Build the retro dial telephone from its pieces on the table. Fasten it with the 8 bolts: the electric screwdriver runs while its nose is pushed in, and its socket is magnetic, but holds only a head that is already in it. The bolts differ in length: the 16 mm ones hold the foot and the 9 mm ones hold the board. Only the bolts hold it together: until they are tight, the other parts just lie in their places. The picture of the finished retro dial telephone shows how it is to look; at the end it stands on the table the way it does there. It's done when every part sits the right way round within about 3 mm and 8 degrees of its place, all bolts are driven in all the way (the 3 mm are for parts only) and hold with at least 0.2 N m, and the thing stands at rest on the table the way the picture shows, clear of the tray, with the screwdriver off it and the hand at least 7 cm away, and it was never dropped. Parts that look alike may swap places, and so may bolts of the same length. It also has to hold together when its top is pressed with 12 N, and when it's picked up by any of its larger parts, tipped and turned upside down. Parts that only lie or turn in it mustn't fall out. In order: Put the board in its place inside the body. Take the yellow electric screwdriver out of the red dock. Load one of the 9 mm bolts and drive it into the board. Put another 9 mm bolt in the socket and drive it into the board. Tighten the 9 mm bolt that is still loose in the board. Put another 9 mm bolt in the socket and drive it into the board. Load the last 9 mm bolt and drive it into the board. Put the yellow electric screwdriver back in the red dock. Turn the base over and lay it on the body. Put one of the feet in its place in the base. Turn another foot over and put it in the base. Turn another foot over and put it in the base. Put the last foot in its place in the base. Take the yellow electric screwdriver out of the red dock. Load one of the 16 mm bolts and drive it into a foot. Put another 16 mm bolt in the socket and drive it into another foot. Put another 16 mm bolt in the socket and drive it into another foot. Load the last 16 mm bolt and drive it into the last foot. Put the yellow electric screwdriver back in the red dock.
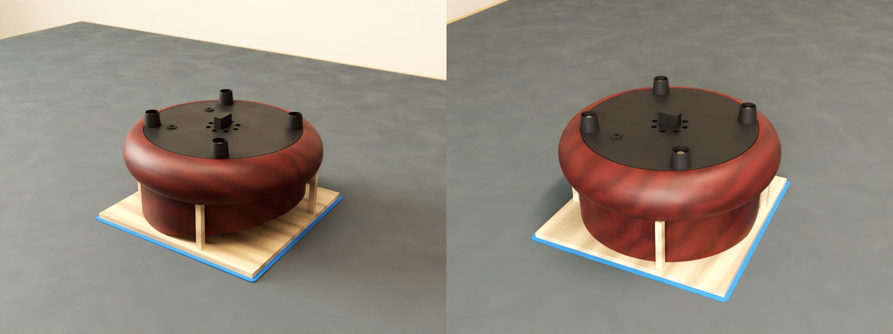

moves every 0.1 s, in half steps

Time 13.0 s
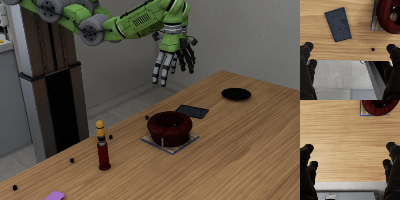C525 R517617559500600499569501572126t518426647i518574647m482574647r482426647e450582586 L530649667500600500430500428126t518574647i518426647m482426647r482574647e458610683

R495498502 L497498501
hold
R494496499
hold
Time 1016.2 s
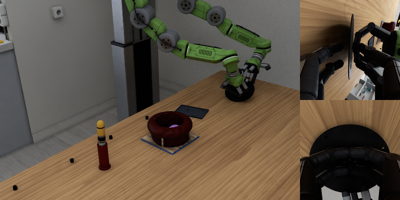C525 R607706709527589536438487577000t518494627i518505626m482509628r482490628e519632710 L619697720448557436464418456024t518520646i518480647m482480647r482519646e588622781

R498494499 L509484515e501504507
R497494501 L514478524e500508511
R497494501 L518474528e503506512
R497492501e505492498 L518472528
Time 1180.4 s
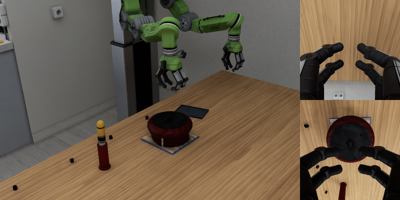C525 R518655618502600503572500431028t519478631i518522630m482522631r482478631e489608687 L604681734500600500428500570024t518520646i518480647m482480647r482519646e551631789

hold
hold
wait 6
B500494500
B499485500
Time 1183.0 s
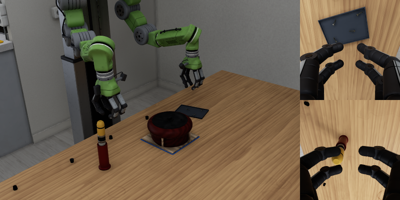C525 R458655563503600504573501431028t519478631i518522630m482522631r482478631e430608632 L544681680501600500428500570024t518520646i518480647m482480647r482519646e491631735

B499490500
hold
hold
hold
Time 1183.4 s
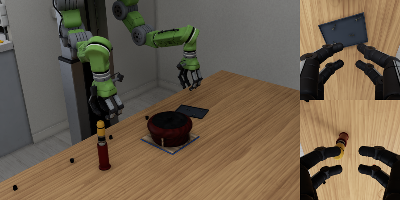C525 R457655562503600504573501431028t519478631i518522630m482522631r482478631e428608631 L543681679500600500428500570024t518520646i518480647m482480647r482519646e489631733

hold
hold
hold
hold
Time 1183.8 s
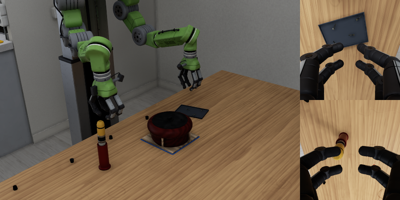C525 R456655562503600504573501431028t519478631i518522630m482522631r482478631e428608630 L543681679500600500428500570024t518520646i518480647m482480647r482519646e489631733

hold
hold
hold
hold
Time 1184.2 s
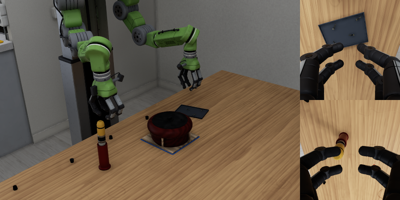C525 R457655562503600504573501431028t519478631i518522630m482522631r482478631e428608630 L543681679500600500428500570024t518520646i518480647m482480647r482519646e489631733

hold
hold
hold
hold
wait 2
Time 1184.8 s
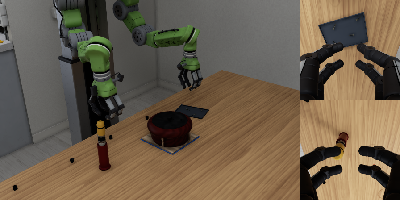C525 R457655562503600504573501431028t519478631i518522630m482522631r482478631e428608630 L543681679500600500428500570024t518520646i518480647m482480647r482519646e489631733

hold
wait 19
R507500503497494501500
R519502506492486503500
R537510516484476511500
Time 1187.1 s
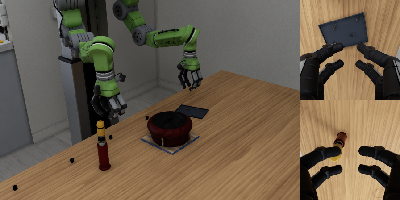C525 R459656562500600500578500437028t519478631i518522630m482522631r482478631e429609631 L543681679500600500428500570024t518520646i518480647m482480647r482519646e489631733

R553518524477464516500t500499500
R555528538474458519500
R551538551471458522500
R532552560473464521500
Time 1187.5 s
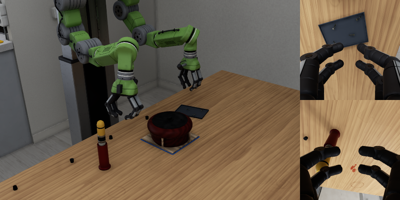C525 R471663571488597478593503463028t519477631i518522630m482522631r482478631e433619642 L543681679500600500428500570024t518520646i518480647m482480647r482519646e489631733

R509564563478474519500
R490568561483484514500
R477570557488490508500i500501500m500501500r500499500
R466568561494494504500
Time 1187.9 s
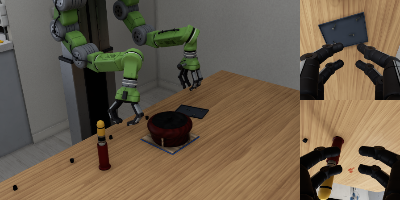C525 R468678584482592465596509474029t519477631i518522631m482522631r482478631e426629657 L543681679500600500428500570024t518520646i518480647m482480647r482519646e489631733

R458564565497496501500
R454560565501498498500
R452556564502498496500
R450550568502500495500
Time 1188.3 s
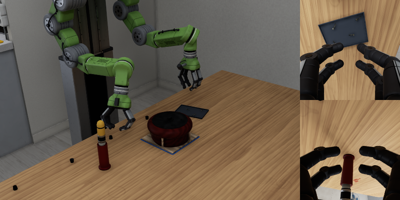C525 R458691598484592465597507476029t519477631i518523631m482523631r482477631e413633670 L543681679500600500428500570024t518520646i518480647m482480647r482519646e489631733

R451546570506500492500
R455538566506500492500
R461528557506500492500
R472520544505500494500
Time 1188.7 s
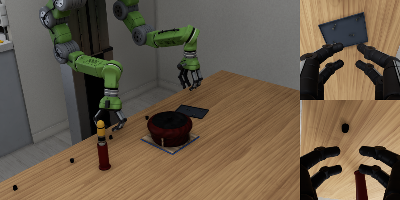C525 R449699612490595469597502476029t519477631i518523631m482523631r482477631e400632681 L543681679500600500428500570024t518520646i518480647m482480647r482519646e489631733

R482514529
R491508516501500498500
hold
hold
hold
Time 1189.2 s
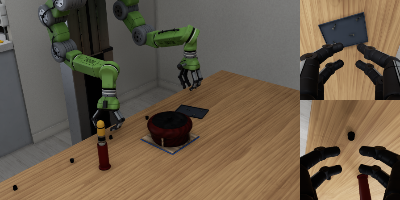C525 R448700614492595470597501476029t519477631i518523631m482523631r482477631e396631684 L543681679500600500428500570024t518520646i518480647m482480647r482519646e489631733

hold
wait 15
R500504500
R501512498
R501524498t500502499i500498499m500498499r500502499
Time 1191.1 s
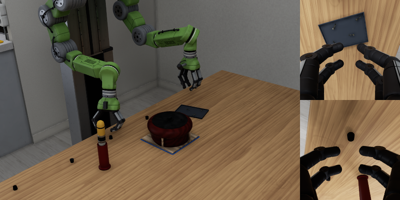C525 R448702614491595470597501476029t519477631i518523631m482523631r482477631e397632684 L543681679500600500428500570024t518520646i518480647m482480647r482519646e489631733

R501536498t500504499i500495498m500495498r500506498
R500540500t500504499i500494498m500494498r500506498
R500534500t500503499i500495498m500495498r500506498
R499524502t500503499i500496499m500496499
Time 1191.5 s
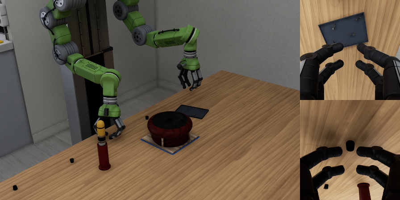C525 R448710614491595470597501476020t519481630i518518629m482518629r482483629e398634683 L543681679500600500428500570024t518520646i518480647m482480647r482519646e489631733

R499514502t500499501i500502502m500502502r500497502
R499508502
hold
Ri500502501
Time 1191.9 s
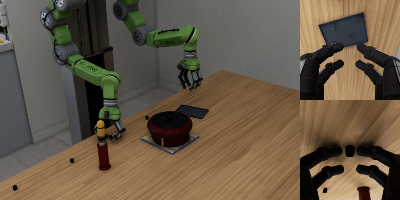C525 R448712614491595470597501476022t519481630i518519630m482519630r482480631e398635683 L543681679500600500428500570024t518520646i518480647m482480647r482519646e489631733

Rt500501500i500500501r500501500
Rt500503499i500497499m500496499r500504498
Rt500505498i500493497m500493497r500507497
hold
Rt500500501i500500501m500500501r500500501
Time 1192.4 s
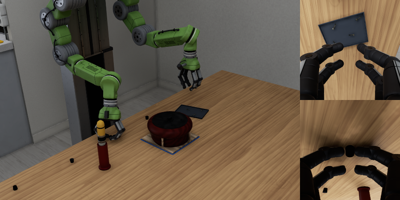C525 R448712614491595470597501476013t519485629i518514628m482514628r482486628e398635683 L543681679500600500428500570024t518520646i518480647m482480647r482519646e489631733

Rt500499501i500500501m500500501r500500501
Ri500502502m500501502r500499502
Ri500499500m500498500r500501500
Rt500503499i500496499m500496499r500504499
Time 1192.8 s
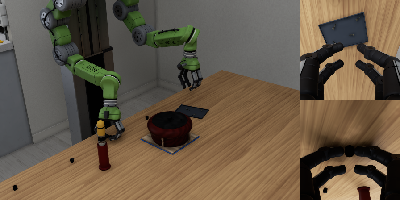C525 R448712614491595470597501476015t519484630i518515630m482514630r482485630e398635683 L543681679500600500428500570024t518520646i518480647m482480647r482519646e489631733

Rt500504499i500494498m500494498r500506498
Ri500494498m500495498
Rt500503499m500496498r500504498
Rt500504499i500494498m500497499r500503499
hold
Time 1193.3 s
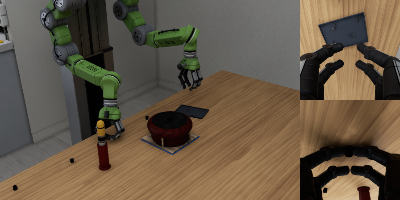C525 R448712614491595470597501476010t519486630i518512630m482508627r482492627e398635683 L543681679500600500428500570024t518520646i518480647m482480647r482519646e489631733

Rm500498500r500502500
Rt500504498
hold
hold
Ri500493497
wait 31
R500498500
R500492500
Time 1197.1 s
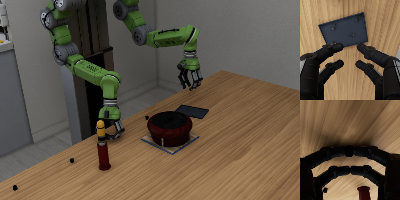C525 R448712614491595470597501476010t519486630i518512630m482507628r482493628e398634683 L543681679500600500428500570024t518520646i518480647m482480647r482519646e489631733

R503480497500502500500
R511466496500504500500
R520452496500506500500
R535442491503510499500e521500477
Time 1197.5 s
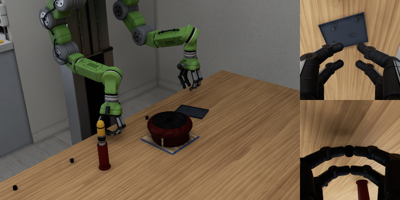C525 R451705613491595470596501473010t519486630i518512630m482507628r482493628e399633681 L543681679500600500428500570024t518520646i518480647m482480647r482519646e489631733

R552438491503514499500
R569438493500518500500
R580442498502520501500
R587448502502520501500
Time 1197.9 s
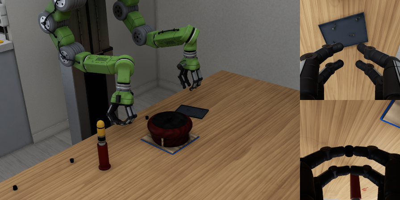C525 R465692611487595472592501461009t519486630i518512630m482507628r482493628e409632672 L543681679500600500428500570024t518520646i518480647m482480647r482519646e489631733

R592456506500520500500
R593462513501520498500
R592468519501520498500
R592472526500520500500
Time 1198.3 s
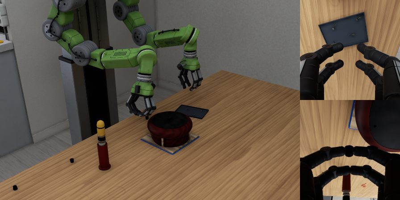C525 R485683614483595474585501447009t519486630i518512630m482507628r482493628e426628663 L543681679500600500428500570024t518520646i518480647m482480647r482519646e489631733

R593478533500518500500
R590486538501518498500
R582496541501518498500
R571506538501516498500
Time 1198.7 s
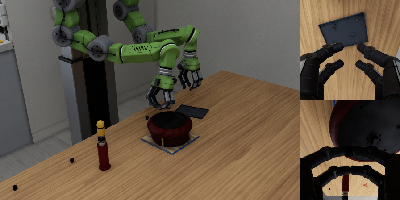C525 R505680621479595476577501436009t519486630i518512630m482507628r482493628e445621659 L543681679500600500428500570024t518520646i518480647m482480647r482519646e489631733

R554512531501512498500
R535512520501508498500
R518510513501506498500
hold
